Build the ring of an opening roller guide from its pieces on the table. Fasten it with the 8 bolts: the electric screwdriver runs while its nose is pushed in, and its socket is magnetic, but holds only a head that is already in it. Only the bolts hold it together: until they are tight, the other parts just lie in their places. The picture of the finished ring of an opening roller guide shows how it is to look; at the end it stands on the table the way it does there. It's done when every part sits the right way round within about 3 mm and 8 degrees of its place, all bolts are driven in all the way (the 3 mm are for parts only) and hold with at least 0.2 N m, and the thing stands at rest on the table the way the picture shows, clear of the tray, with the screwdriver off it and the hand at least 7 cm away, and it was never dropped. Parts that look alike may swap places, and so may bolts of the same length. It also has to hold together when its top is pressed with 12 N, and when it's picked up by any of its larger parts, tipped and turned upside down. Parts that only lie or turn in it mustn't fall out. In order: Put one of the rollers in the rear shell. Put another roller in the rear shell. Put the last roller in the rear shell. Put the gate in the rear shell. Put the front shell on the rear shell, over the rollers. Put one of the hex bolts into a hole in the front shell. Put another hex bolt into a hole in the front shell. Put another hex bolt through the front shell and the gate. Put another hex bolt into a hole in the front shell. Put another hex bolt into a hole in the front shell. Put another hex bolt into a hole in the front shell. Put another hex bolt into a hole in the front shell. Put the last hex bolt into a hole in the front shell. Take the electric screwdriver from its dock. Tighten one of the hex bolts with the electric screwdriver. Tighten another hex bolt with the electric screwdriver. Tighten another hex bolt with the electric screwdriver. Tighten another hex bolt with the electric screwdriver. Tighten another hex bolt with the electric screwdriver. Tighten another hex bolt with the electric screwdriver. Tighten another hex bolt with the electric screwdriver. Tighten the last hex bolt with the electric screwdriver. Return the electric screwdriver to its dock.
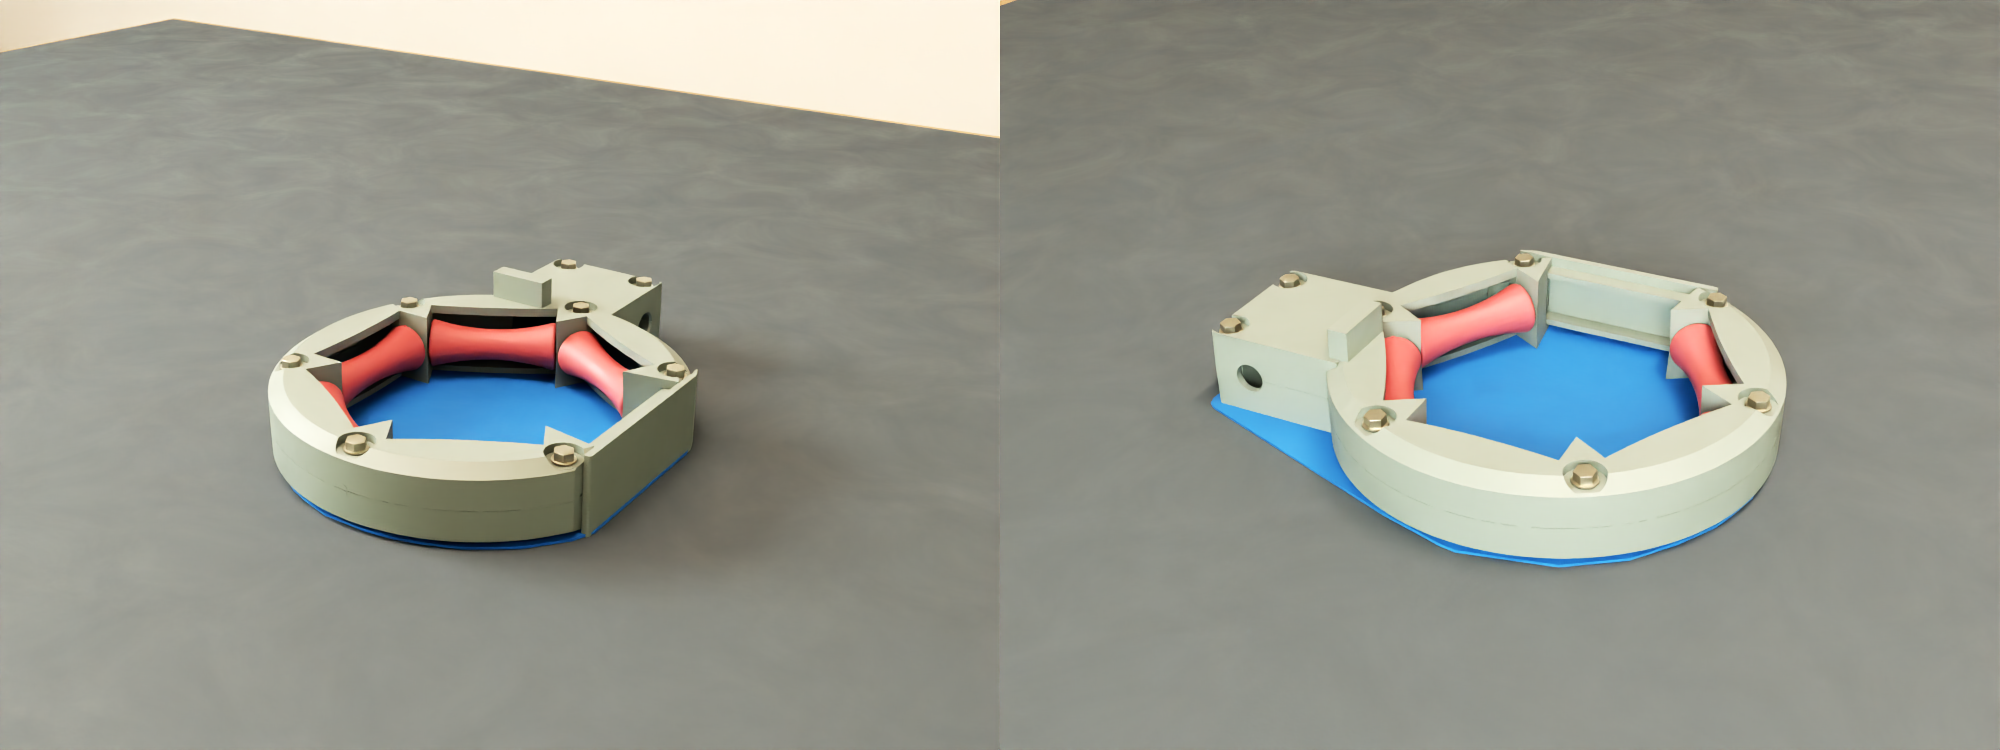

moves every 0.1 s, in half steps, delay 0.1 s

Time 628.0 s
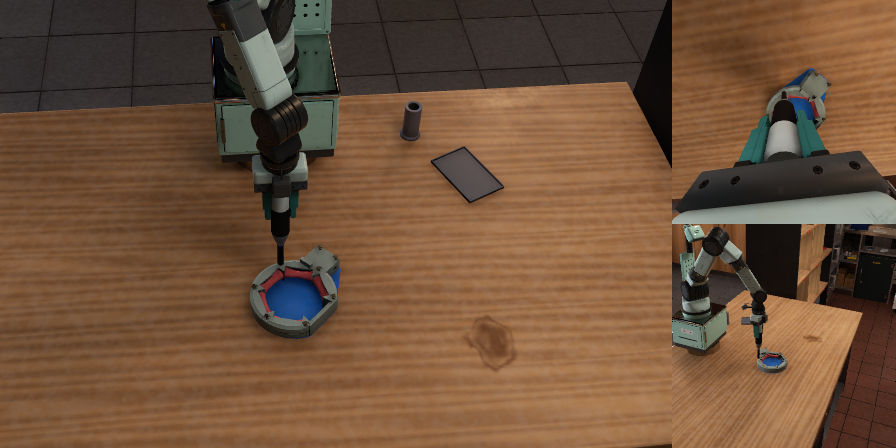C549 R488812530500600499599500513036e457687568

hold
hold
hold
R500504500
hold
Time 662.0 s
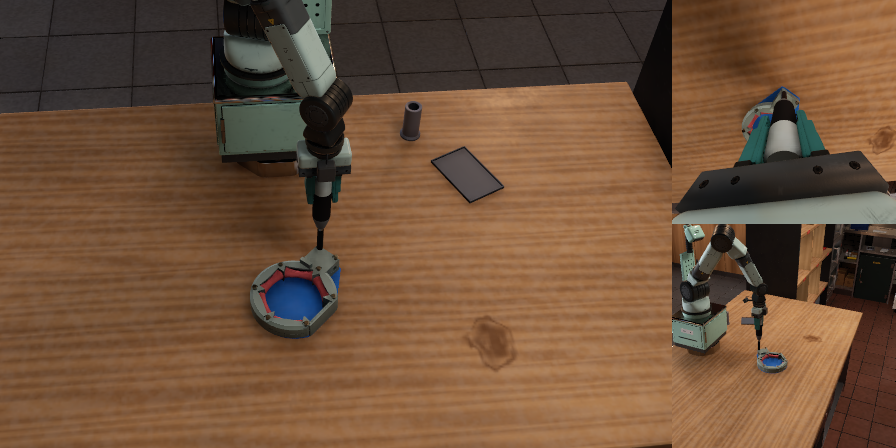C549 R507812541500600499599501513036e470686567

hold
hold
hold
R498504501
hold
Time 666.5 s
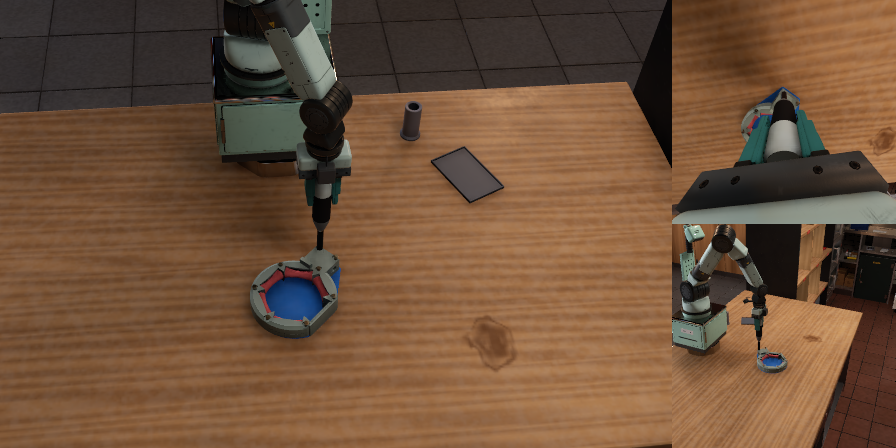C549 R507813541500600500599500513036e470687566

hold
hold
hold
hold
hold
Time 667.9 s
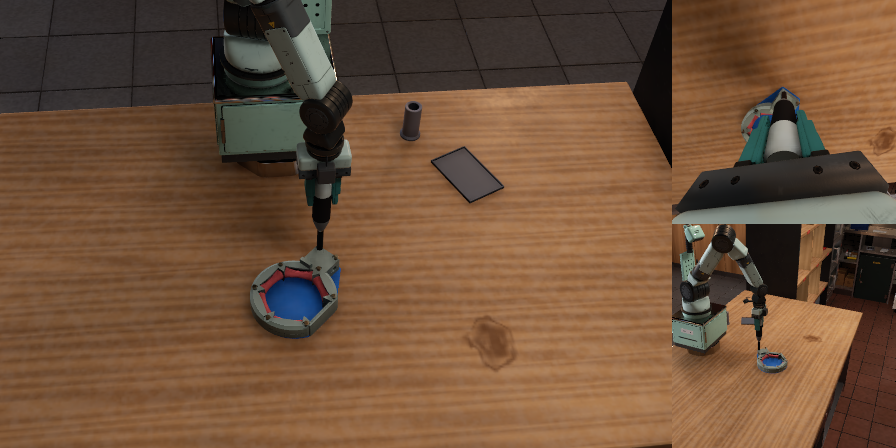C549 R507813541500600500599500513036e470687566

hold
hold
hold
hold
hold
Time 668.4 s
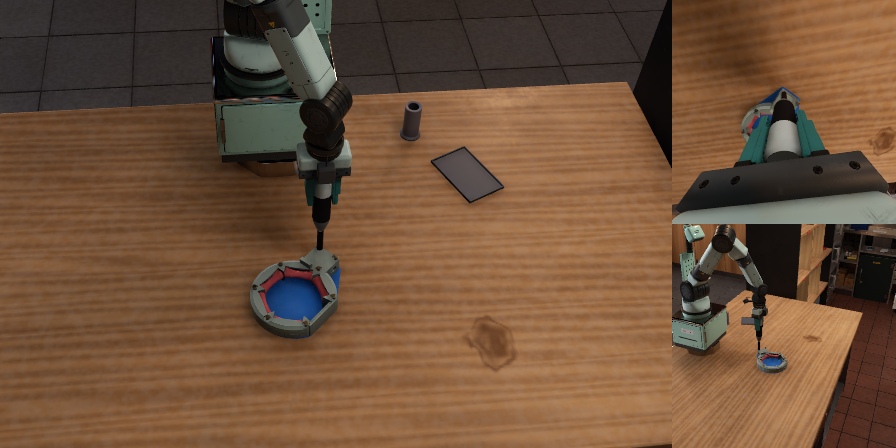C549 R507813541500600500599500513036e470687566

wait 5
R494504500500500494500
R482498497502500487500
R472498496503500478500
R461502496505500469500
R456506495506500465500
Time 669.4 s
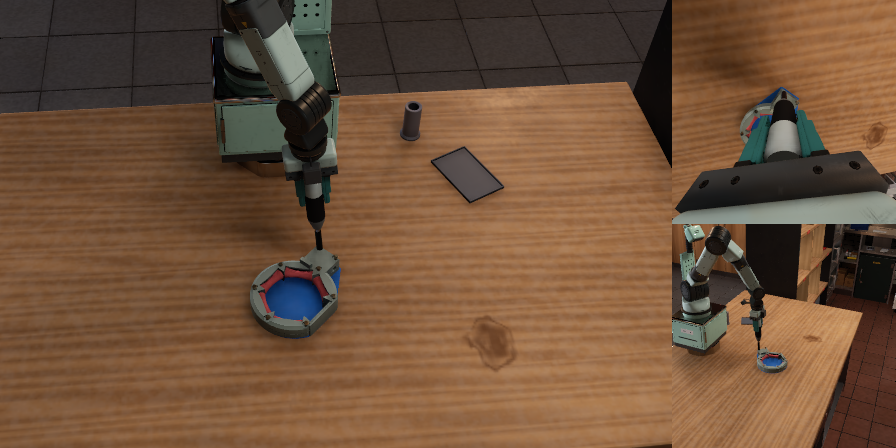C549 R502813540513599501598487513036e461687567

R456508493506500465500
R456510495504500465500
R459510496504500467500
R472502496503500478500
R489488499501500496500
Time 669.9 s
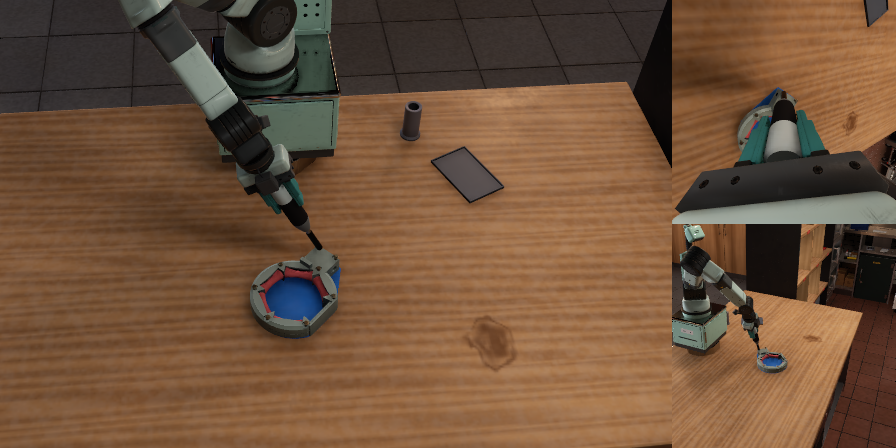C549 R491815539543590505589457512036e424702570

R496478495499500509500
R494470489499500515500
R487472479497500516500
R483478472497500516500
R479486467497500518500e526484496
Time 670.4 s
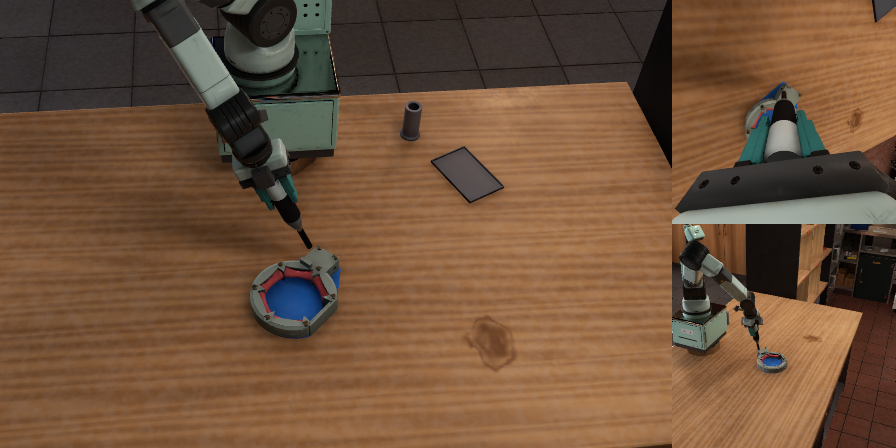C549 R489809535534594504593466513036e427697574

R475488462497500518500
R477490461497500518500
R477492461497500518500
R477494461497500518500
R478494463497500518500
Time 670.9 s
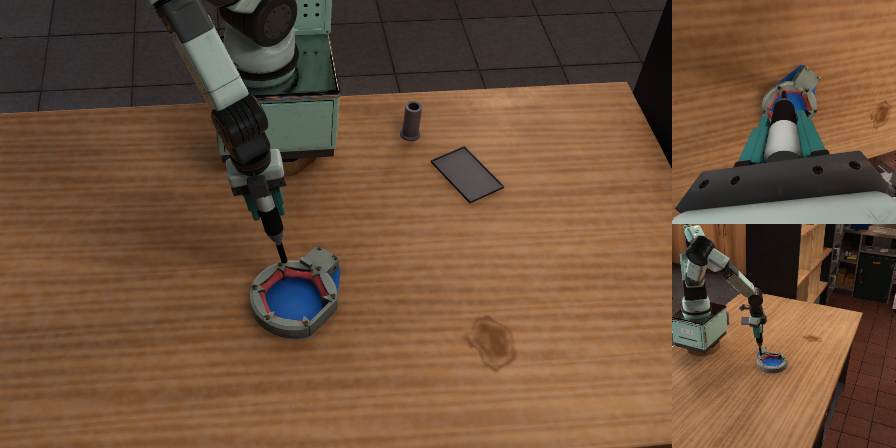C549 R482807525517599502598483513036e435693571

R480494464497500518500
R480494462497500516500
R482500468498500513500
R484506476497500511500
R489508485499500509500
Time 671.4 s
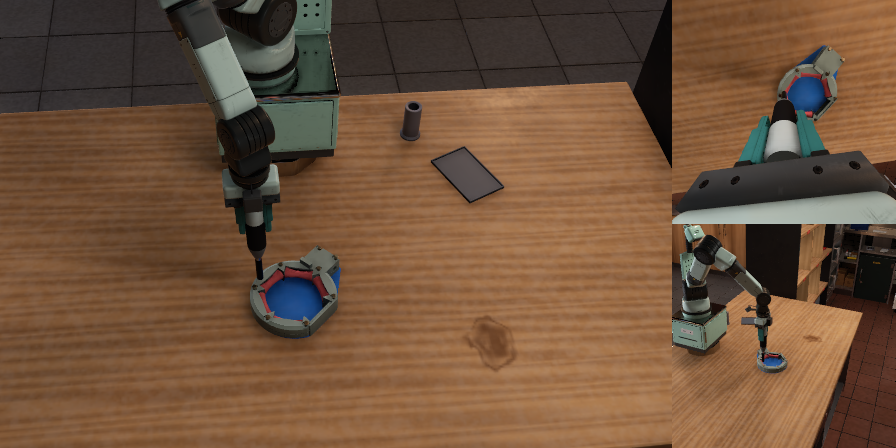C549 R477807516502600500599498514036e442693567

R495506491
hold
R500500500
hold
hold
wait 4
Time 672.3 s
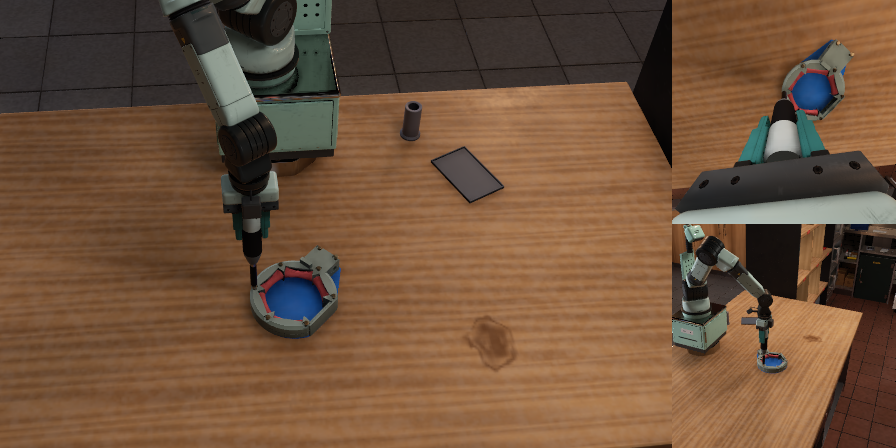C549 R476809514500600500599500514036e443694565

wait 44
R500500500
R502502499
R502504499
R500504500
R500504500
R500504500
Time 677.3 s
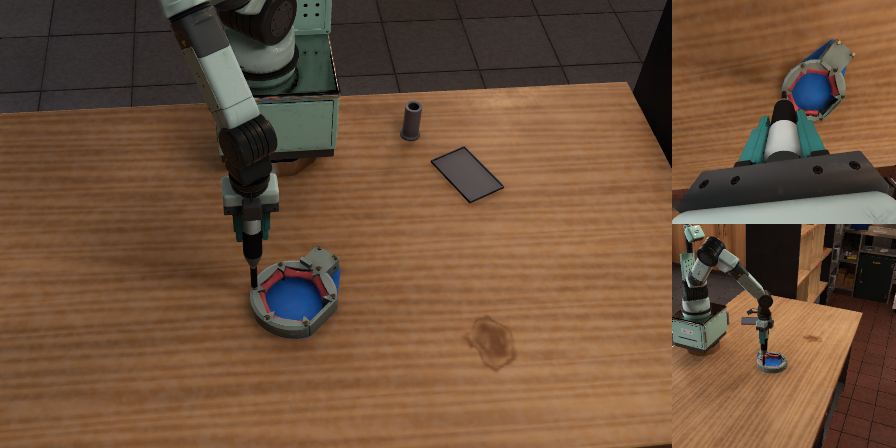C549 R476810514500600500599500514036e443695564

hold
R498506501
hold
hold
R501504502
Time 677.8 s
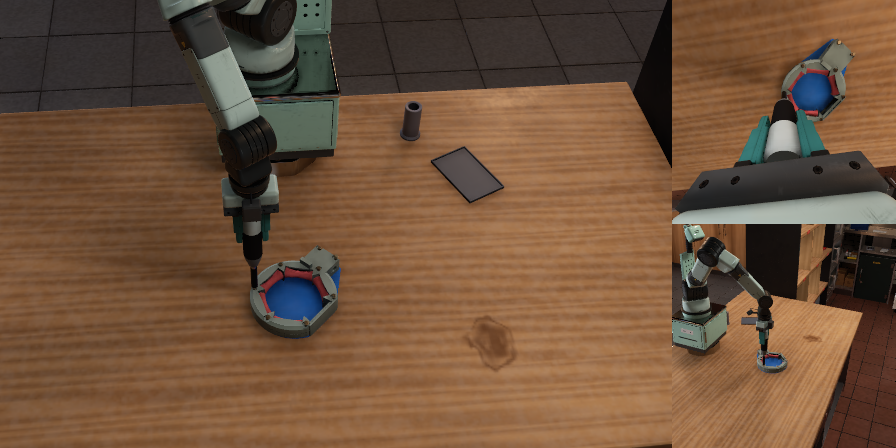C549 R476810514500600500599500514036e443695564

hold
hold
hold
hold
hold
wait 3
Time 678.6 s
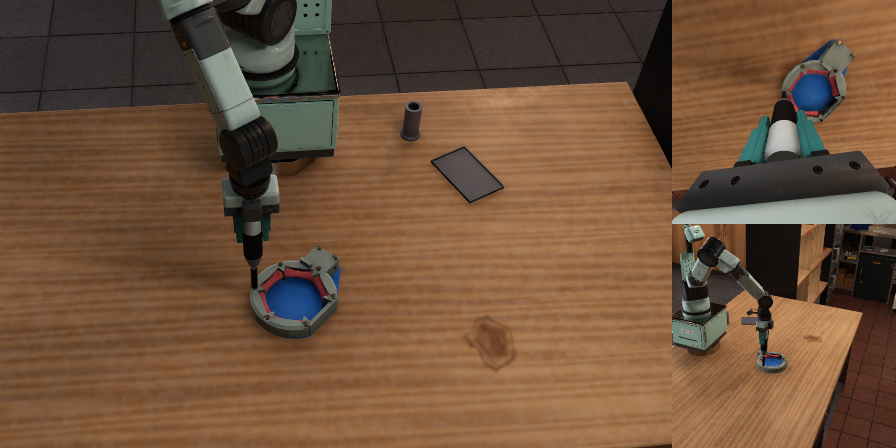C549 R476811514500600500599500514036e444695564

R500504500
R500506500
R500506500
R500506500
hold
hold
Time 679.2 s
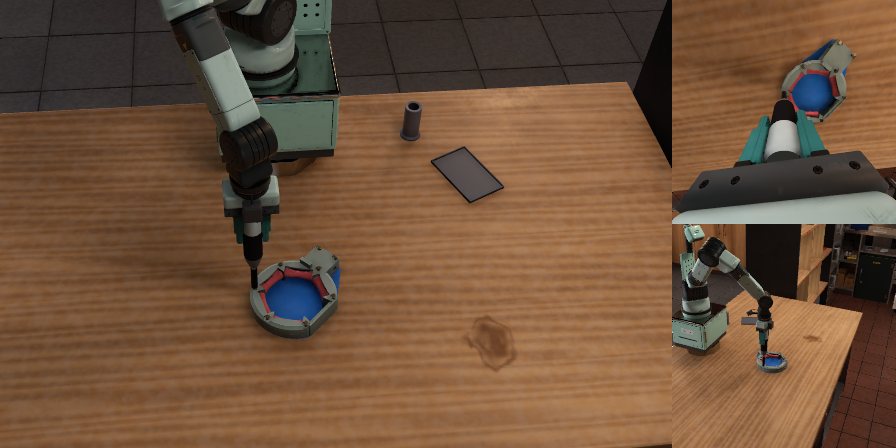C549 R476811514500600500599500514036e444695563

hold
R500506500
hold
hold
hold
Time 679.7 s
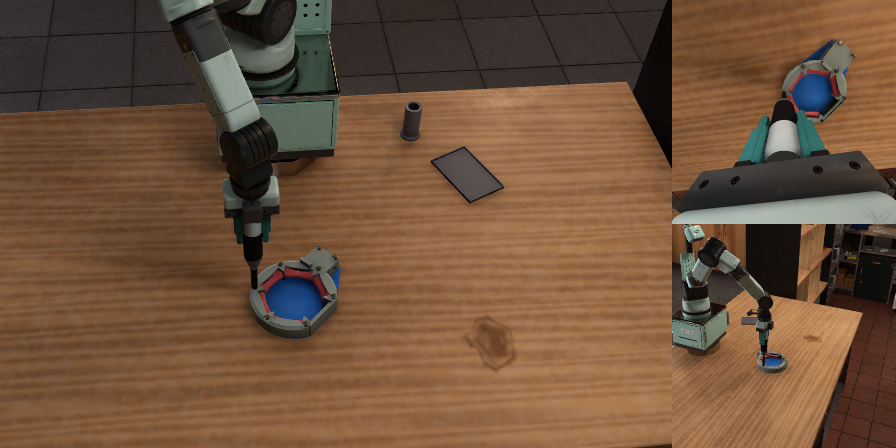C549 R476812514500600500599501514036e444696563

R500506500
hold
hold
hold
hold
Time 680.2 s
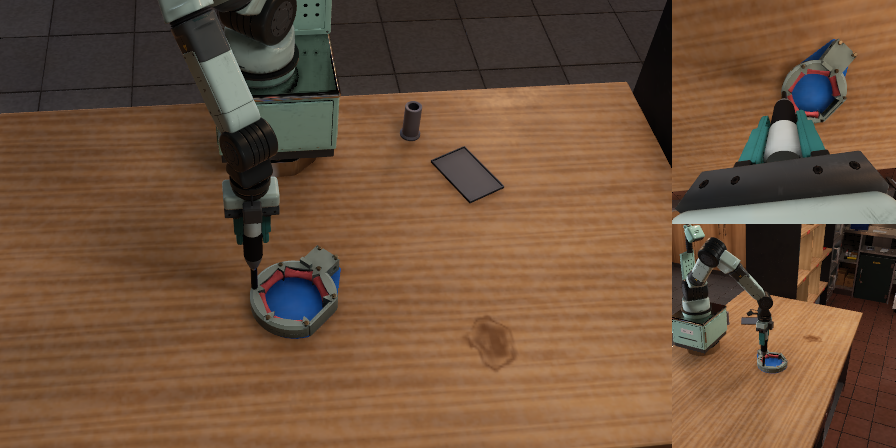C549 R476812514500600500599501514036e444696563

hold
hold
R500506500
hold
hold
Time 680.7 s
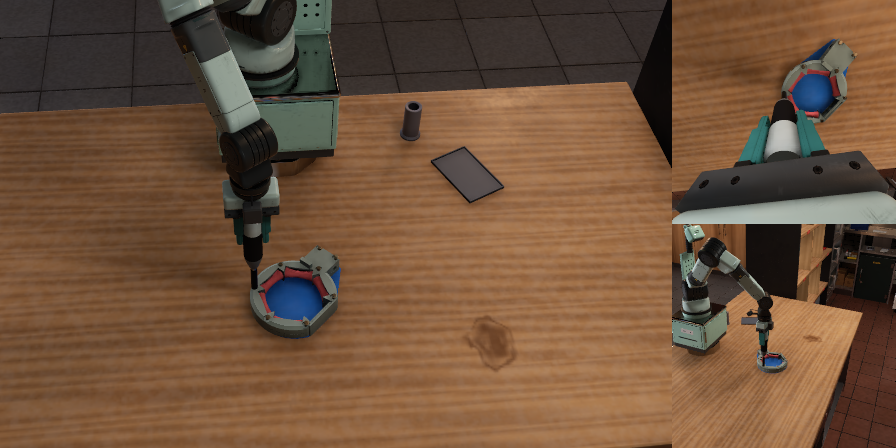C549 R476812514500600500599500514036e444696563

hold
hold
R500506500
hold
hold
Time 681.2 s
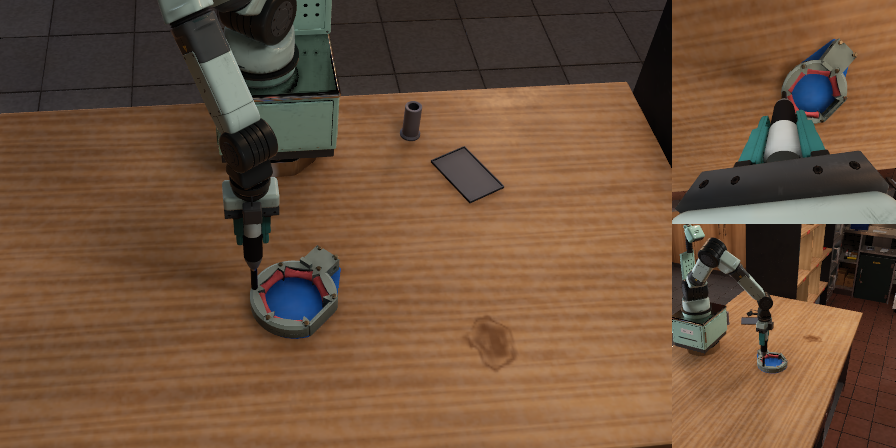C549 R476812514500600500599500514036e444696563

hold
hold
hold
hold
R500504500
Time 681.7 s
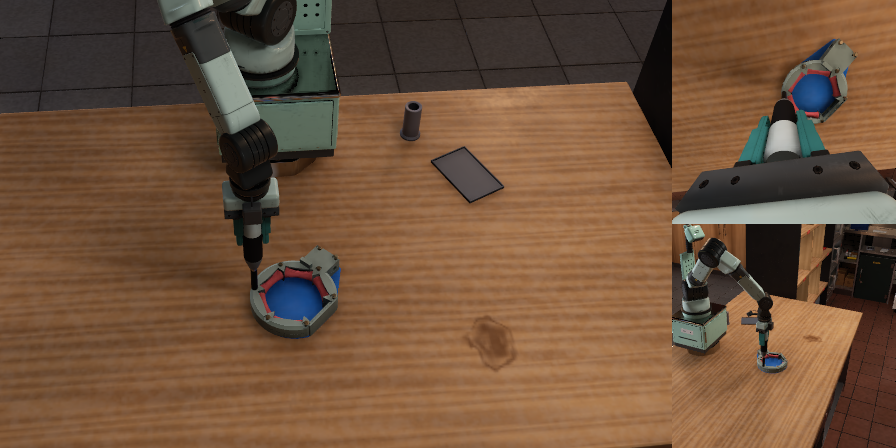C549 R476813514500600500599500514036e444696563

R500506500
hold
hold
R500506500
hold
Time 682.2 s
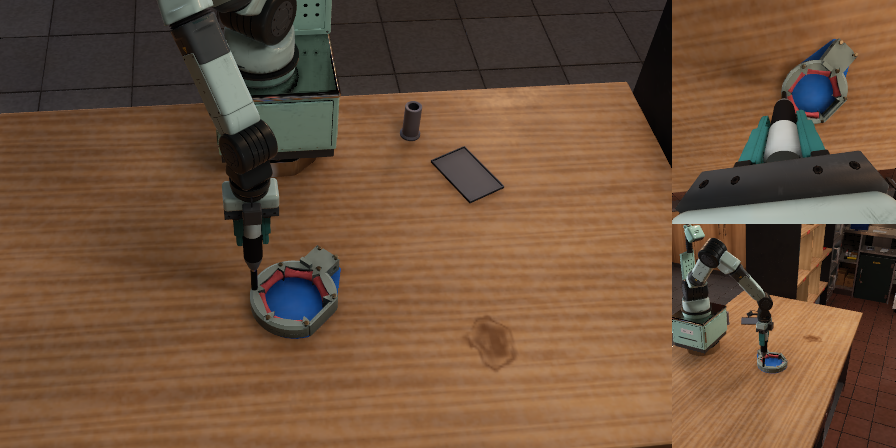C549 R476813514500600500599500514036e444696562

hold
hold
hold
R500506500
hold
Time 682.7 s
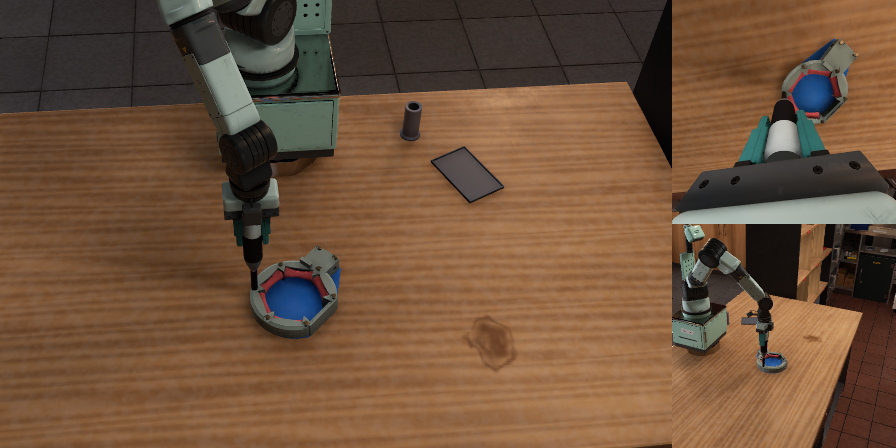C549 R476813514500600500599500514036e444696562

hold
hold
hold
R502506499
hold
hold
R500506500
hold
R500508500
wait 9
R509502501498500507500
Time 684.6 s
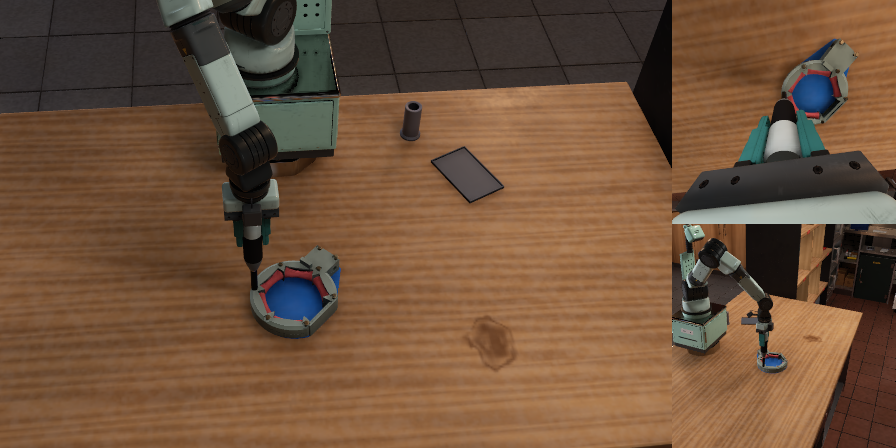C549 R476813514500600500599500514036e444697562

R520498502497500516500
R532498502495500525500
R541502504495500531500e583498476
R544506505494500535500
R544510505494500535500
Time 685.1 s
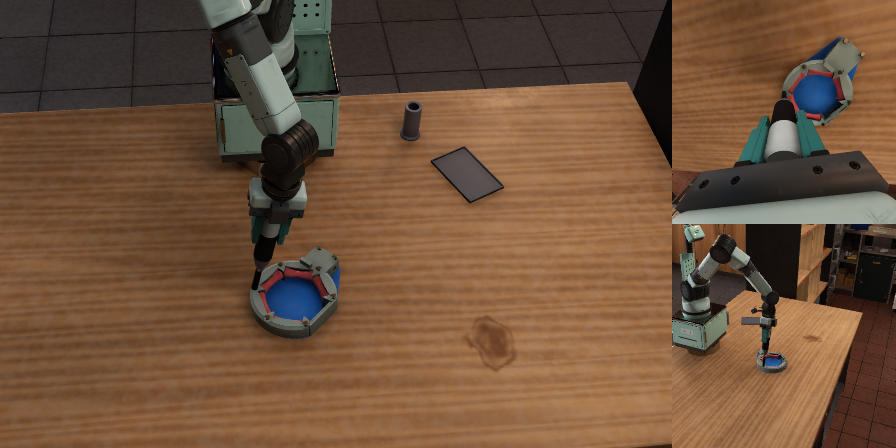C549 R483813515479598497597521513036e458694559

R544512505494500535500
R537512503495500529500
R520500502498498513500
R500484500500498494500
R489468491502500479500
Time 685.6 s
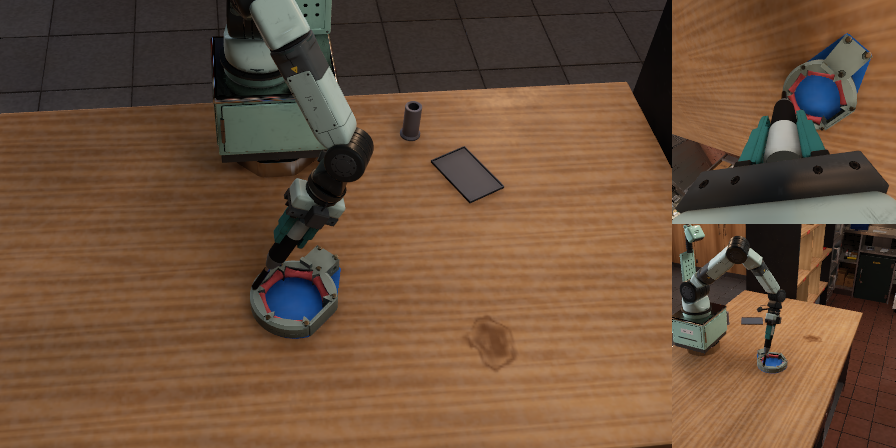C549 R492815516457590494589543512036e478699553

R485460478504500472500
R479466460505500469500
R477476448503500470500
R477486442503500470500e425520494
R477488440503500470500
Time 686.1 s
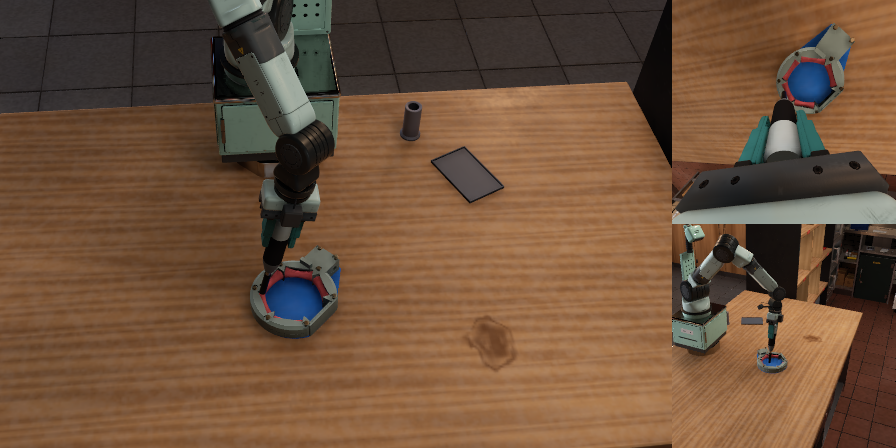C549 R486807505486599498598514513036e457696557

R482496451503500476500
R487504458503500482500
R492510475501500491500
R497508490
hold
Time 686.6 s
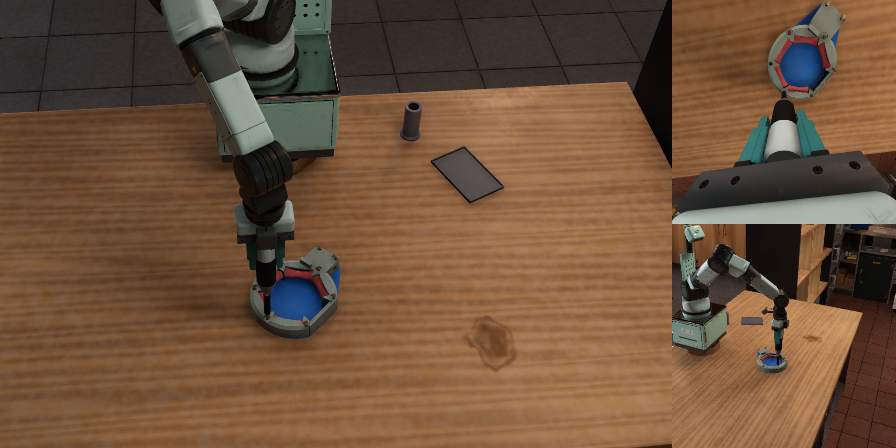C549 R483808497500600500599500513036e448702554

R500500500
hold
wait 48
R500500500
R502502499
R502504499
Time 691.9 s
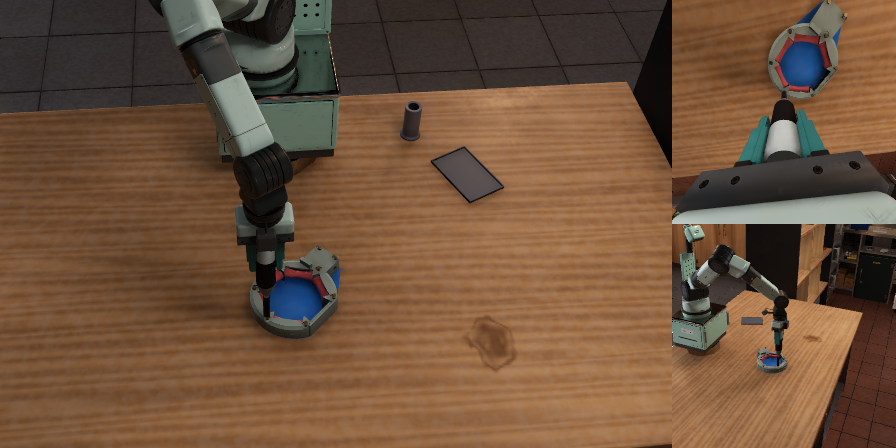C549 R483809497500600500599500513036e448703554

R500504500
R500504500
R500504500
R500504500
R500506500
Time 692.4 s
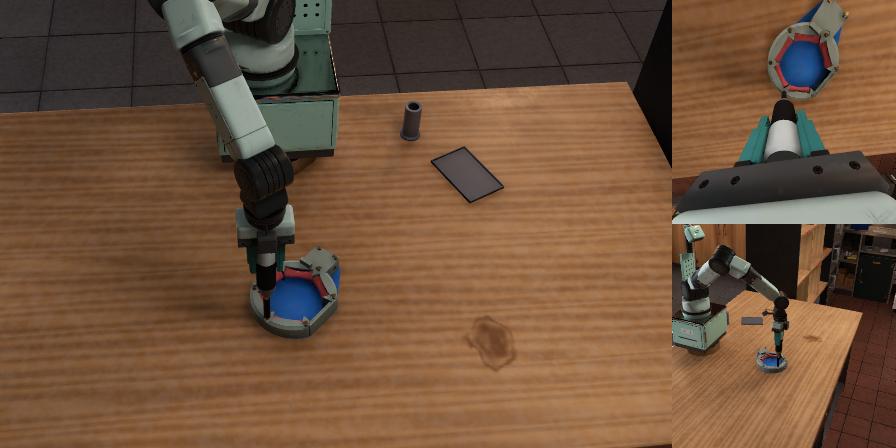C549 R483810496499600500599501513036e448703553

R500506500
R500506500
hold
R500504500
R501504502500500500500
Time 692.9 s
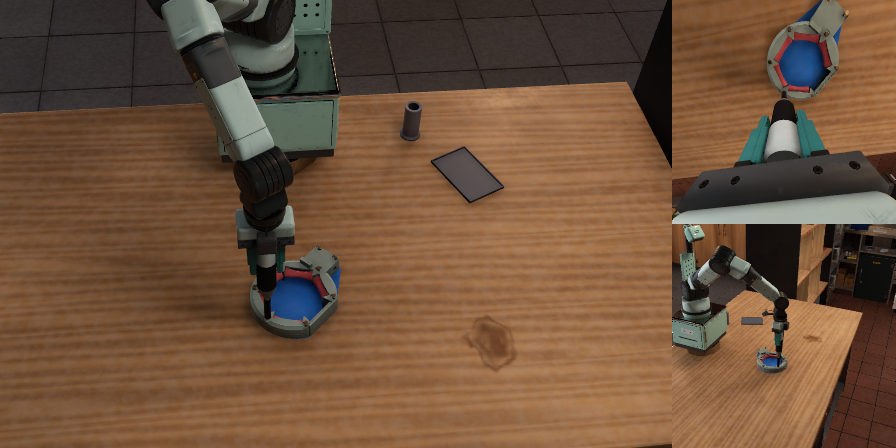C549 R483810496500600499599500513036e448704553

R500502500
hold
hold
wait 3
R500504500
R500506500
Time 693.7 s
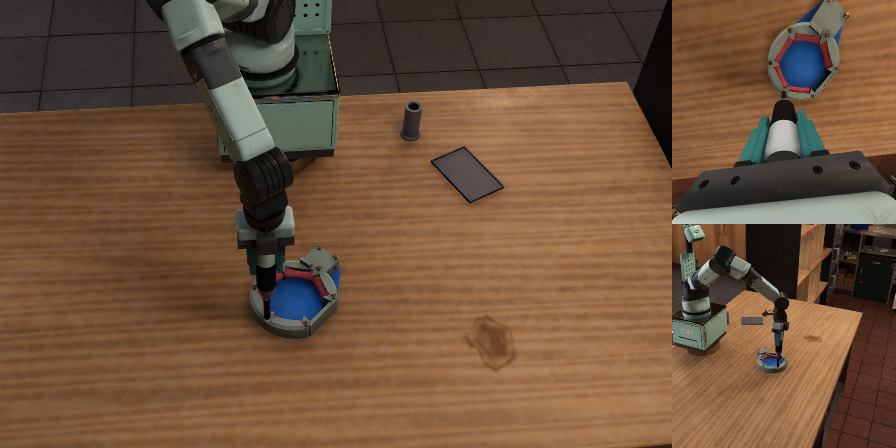C549 R483811496500600500599500513036e448704553

R500506500
R500506500
hold
hold
hold
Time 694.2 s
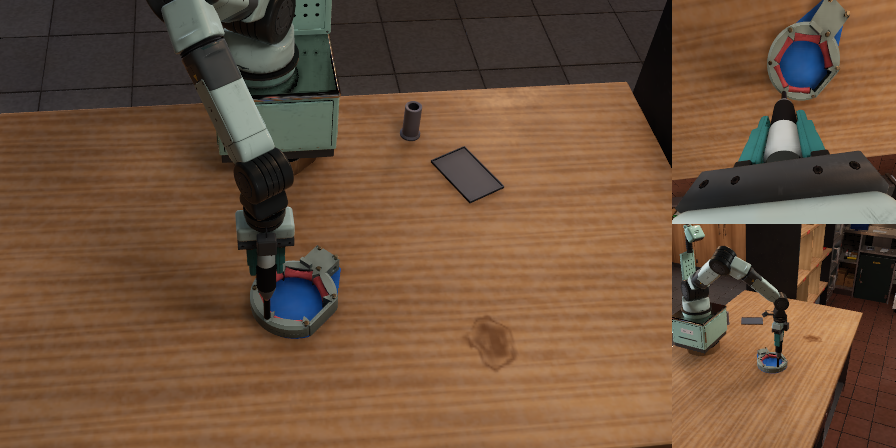C549 R483811496500600500599500513036e448704552

R500506500
hold
R500506500
hold
hold
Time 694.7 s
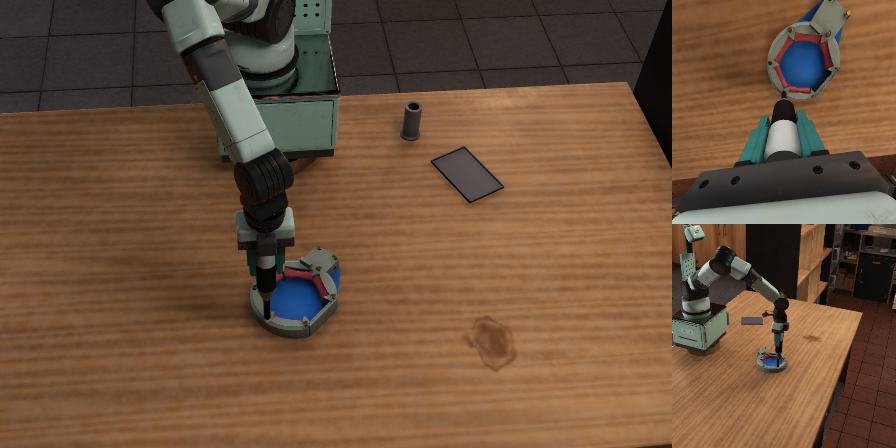C549 R483812496500600500599500513036e448704552

R500506500
hold
hold
hold
hold
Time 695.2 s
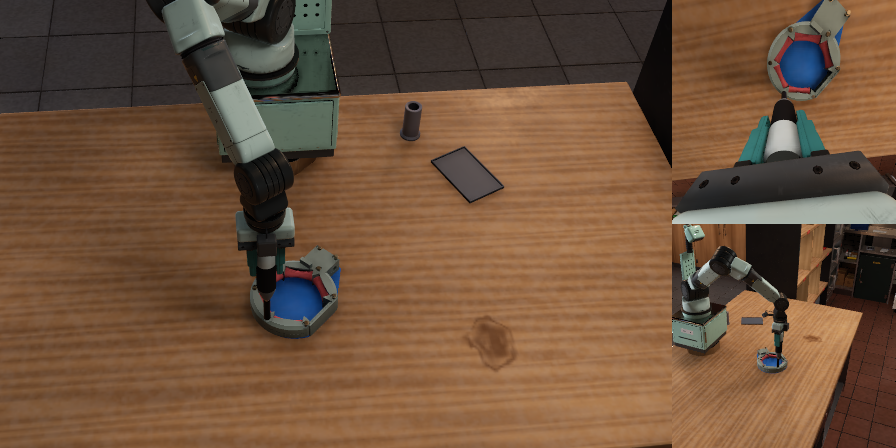C549 R483812496500600500599501513036e448704552

hold
hold
hold
hold
R501506502
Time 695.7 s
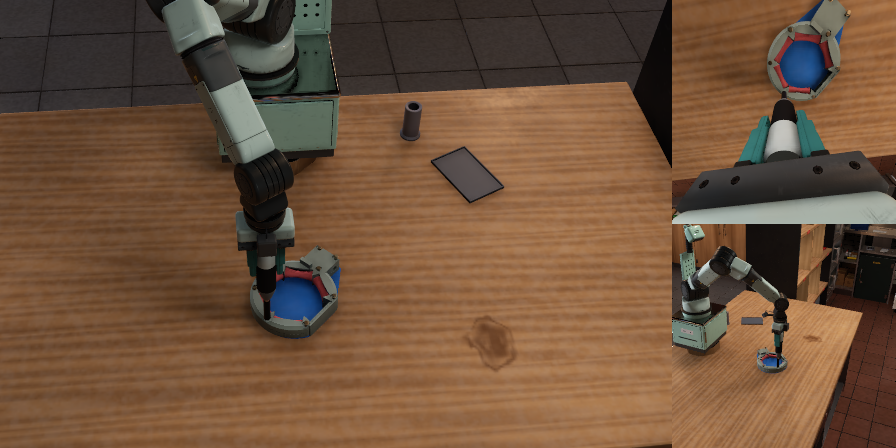C549 R483812496500600500599501513036e448704552

hold
hold
R500504500
R500506500
hold
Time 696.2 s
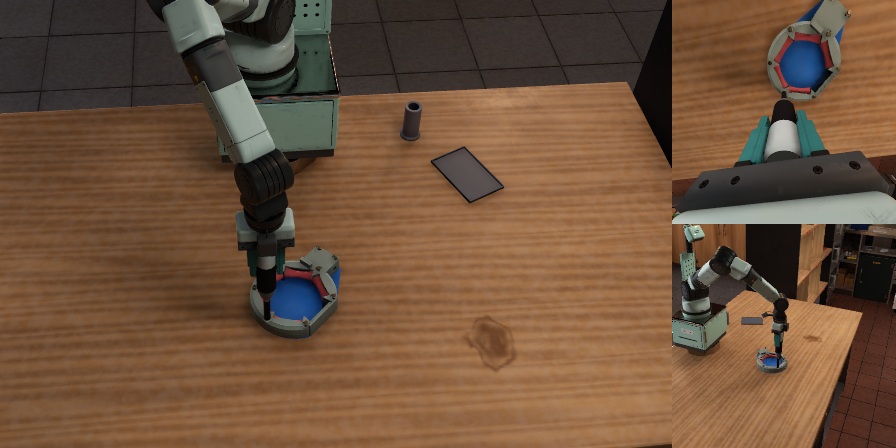C549 R483812497499600499599501513036e448704552

R500506500
hold
hold
hold
hold
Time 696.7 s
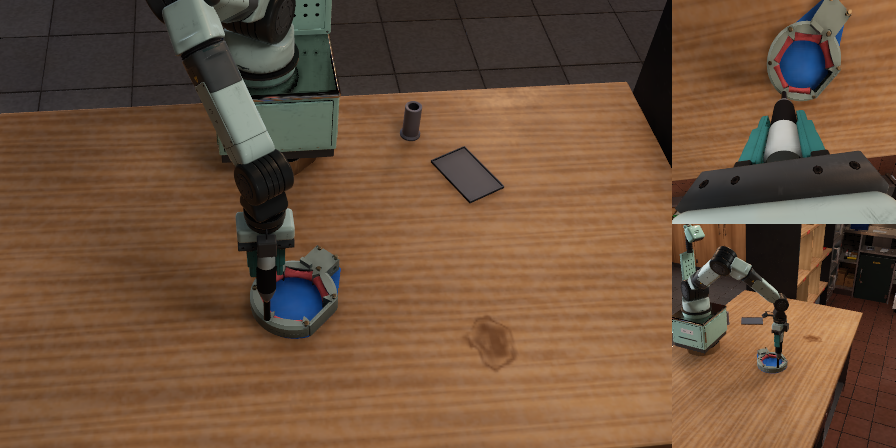C549 R483813497500600499599501513036e448705552

R500506500
hold
hold
R500506500
hold
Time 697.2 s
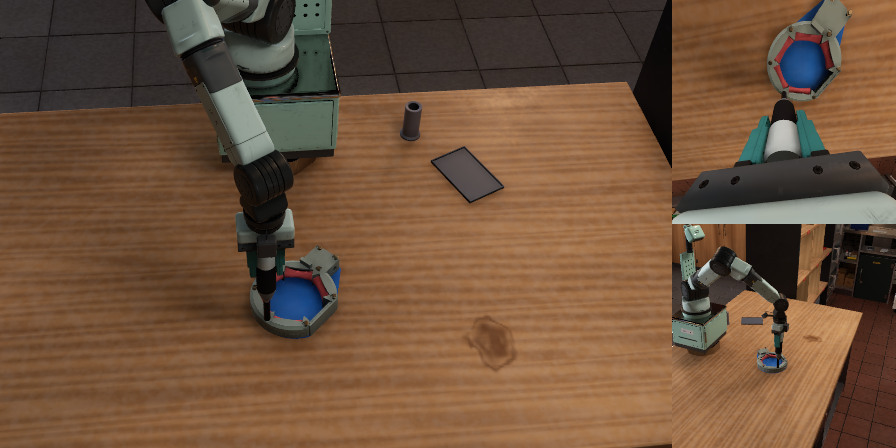C549 R483813497500600499599500514036e448705552

hold
hold
hold
hold
R500506500
hold
hold
R500506500
R500508500
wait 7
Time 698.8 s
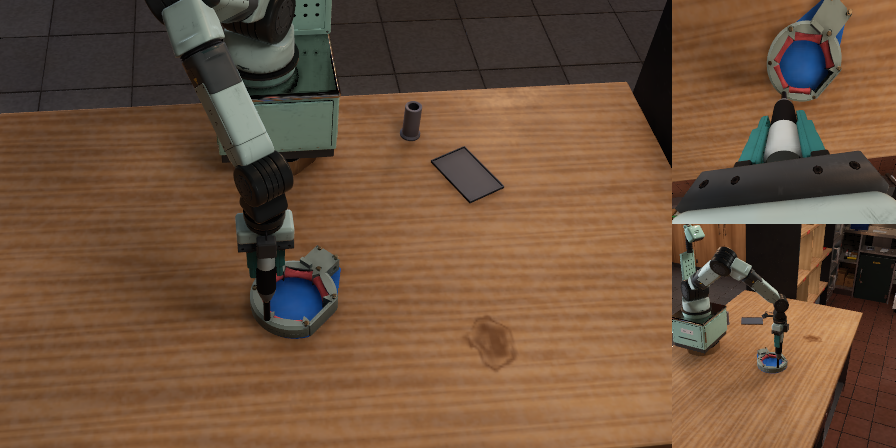C549 R483813497500600500599500513036e448705552

hold
R502506499500500500500
R511500501498500507500
R520496504497500516500
R531500505495500525500
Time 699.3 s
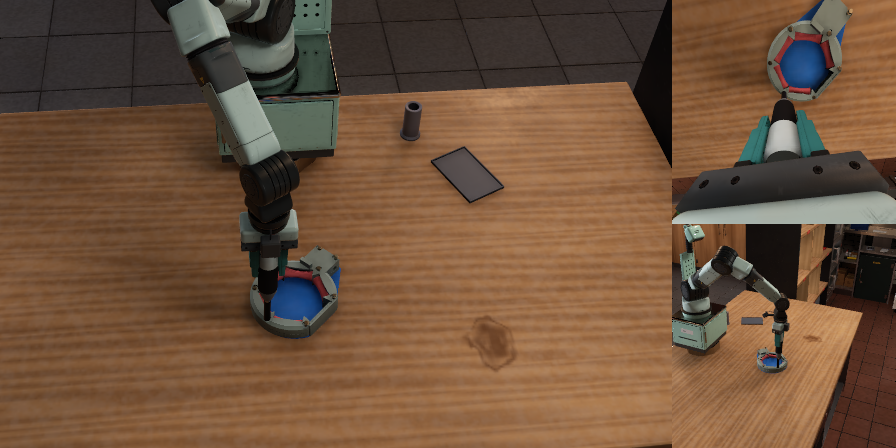C549 R484813497495600499599505513036e450704552

R540504506495500531500e579500483
R545506504494500535500
R545508504494500535500
R545510504494500535500
R539508504495498529500
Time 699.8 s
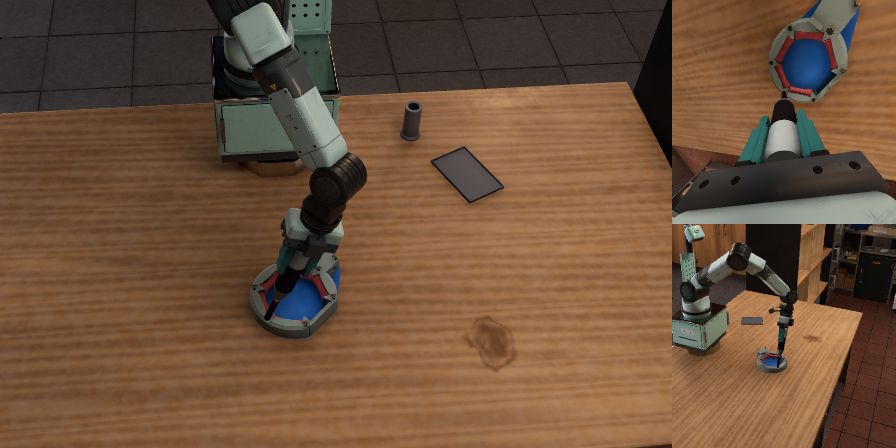C549 R496814498465594495593535512036e472705548

R520496502497498511500
R501482497499500492500
R492470496503500478500
R491466492505500471500
R498470488505500469500
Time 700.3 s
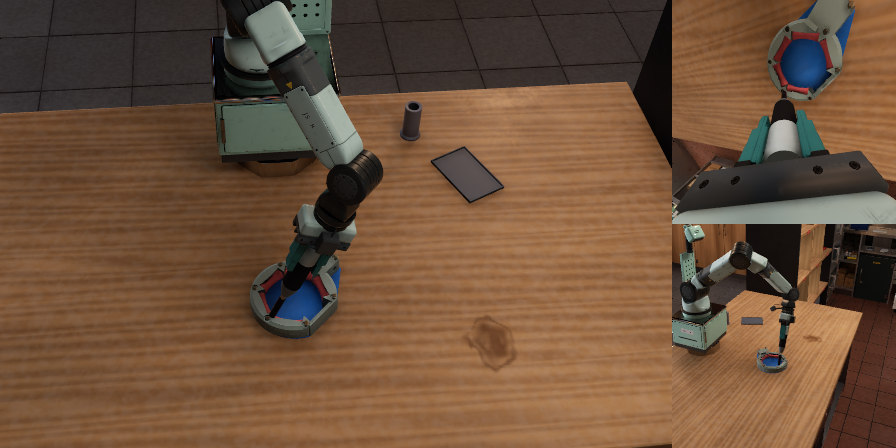C549 R498811498467594495593534513036e477705548

R504480486504500472500
R510484484504500472500
R512488484505500469500e444510497
R511496488503500476500
R510504491501500483500
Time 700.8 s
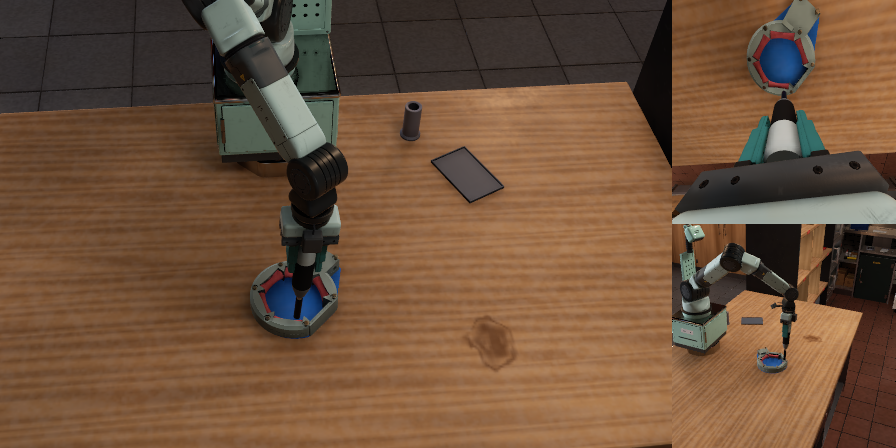C549 R500807494494600499599506513036e462703549

R507506496501500491500
R501506497
R503502501500500500500
hold
R498498501
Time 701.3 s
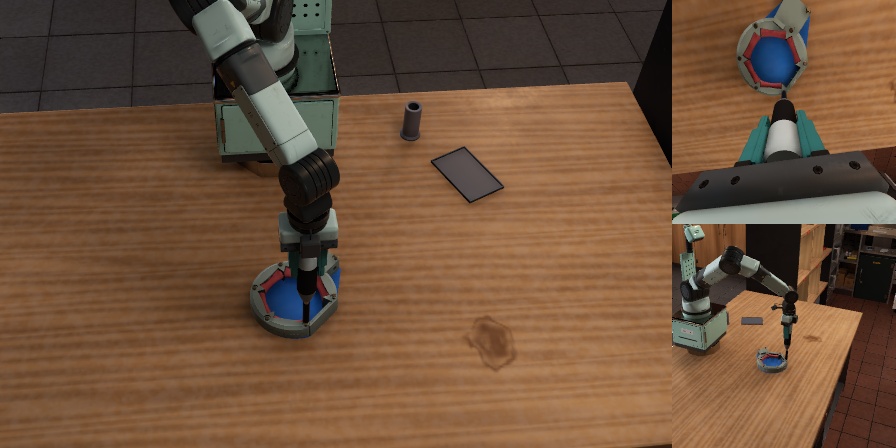C549 R501808493500600499599500513036e459706548

hold
R500498500
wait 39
R500500500
R500502500
R500504500
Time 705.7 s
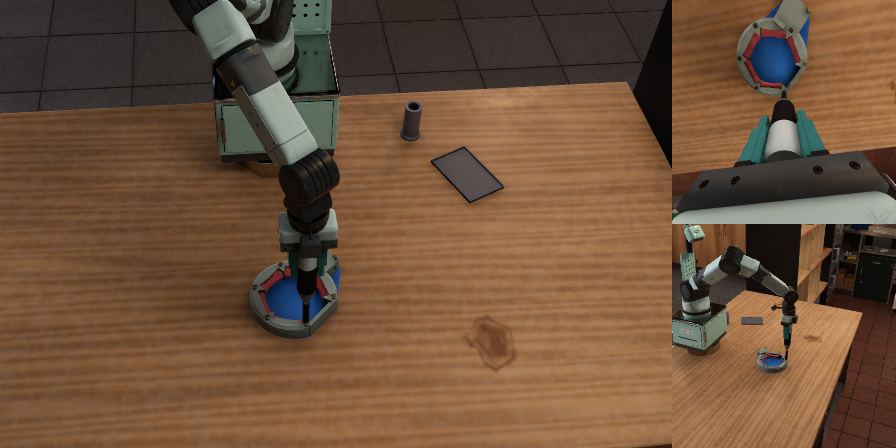C549 R501809493500600499599500513036e459706548

R500504500
R500504500
R500504500
R500504500
hold
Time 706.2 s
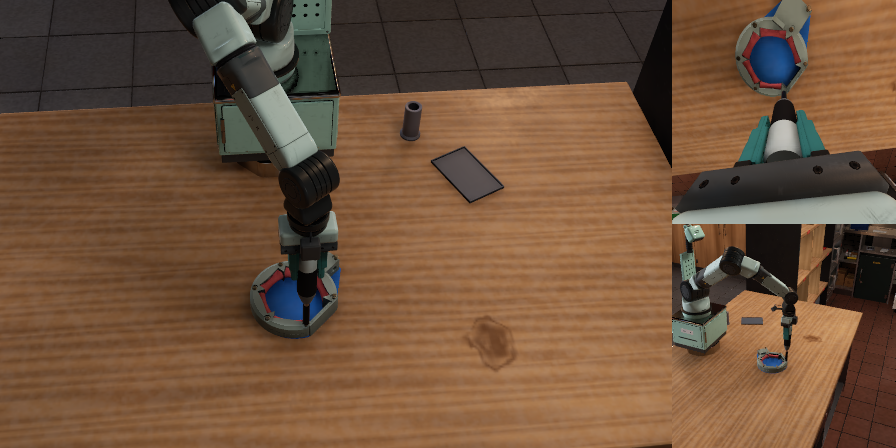C549 R501810493500600499599500513036e459706548

R500506500
hold
hold
hold
hold
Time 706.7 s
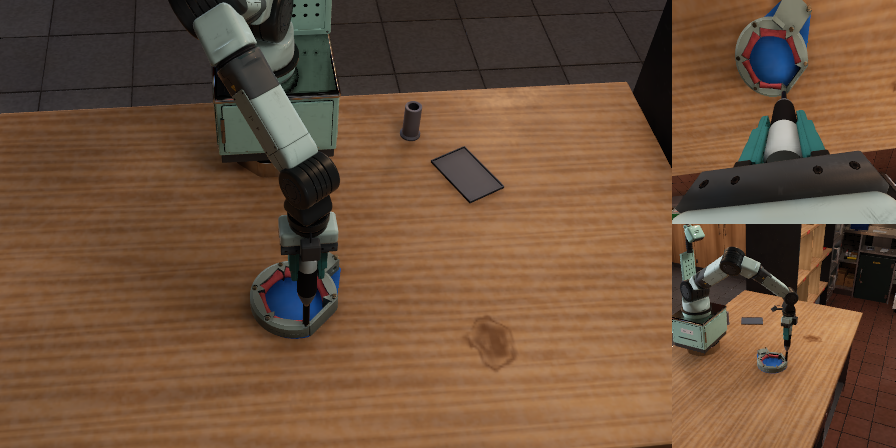C549 R501810493500600499599500513036e459707547

hold
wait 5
R499506498
hold
R501506497
R502506499
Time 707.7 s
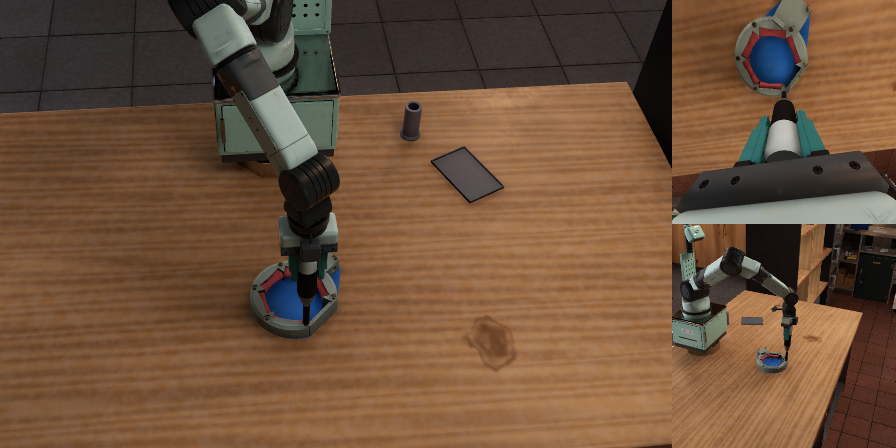C549 R501810493500600500599500513036e459707547

R501506502
R499504504
R499502504
R497504503
R496504501
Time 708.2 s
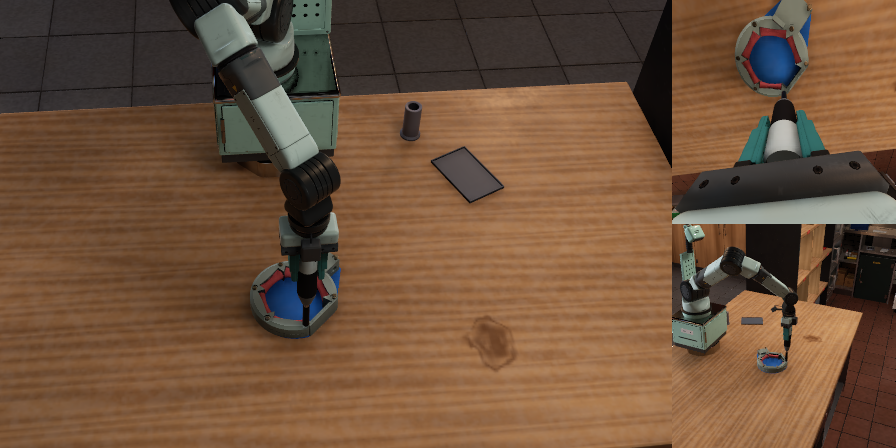C549 R501811493500600499599501513036e459707547

R496502499
R497502499
R499502496
hold
R501504497
